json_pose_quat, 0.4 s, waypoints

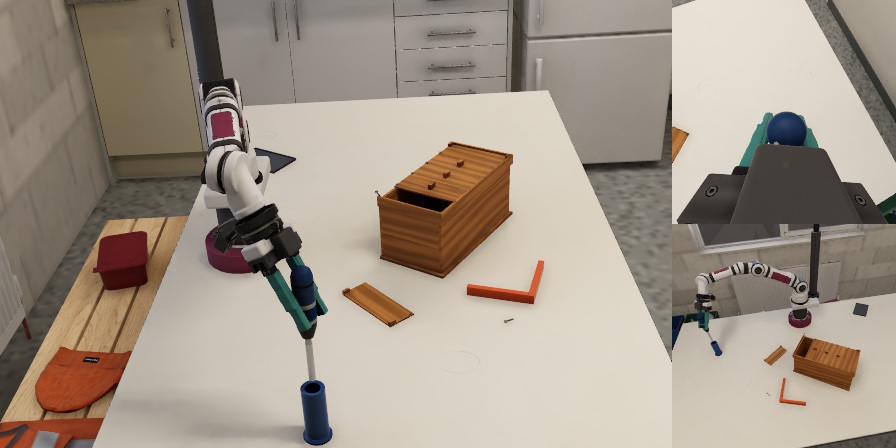R 215 -583 244, 43 -25 -87, -50 -87 0, 33. Camera 363 -1603 975, -8 87 -49, 100 5 -8
{"arm": {"position": [0.215, -0.583, 0.244], "rotation": [0.069, 0.933, -0.250, 0.249], "gripper": 0.033}}

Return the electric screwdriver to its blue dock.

{"arm": {"position": [0.214, -0.579, 0.190], "gripper": 0.000}}
